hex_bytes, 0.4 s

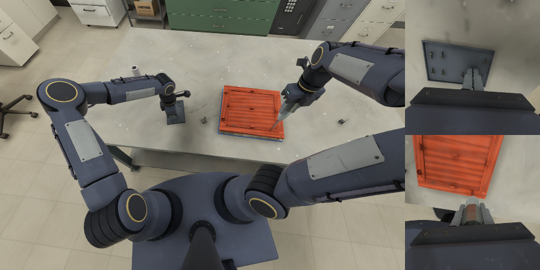R 328 483 356, -1 100 0, 99 1 14, 34. L -151 674 456, 0 100 0, 19 0 -98, 2. Base. Camera 689, 0 89 46, 100 0 0

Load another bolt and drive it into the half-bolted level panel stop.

7F77EF819800800800FD88008006EC7FD7FF7E4FFF800800800
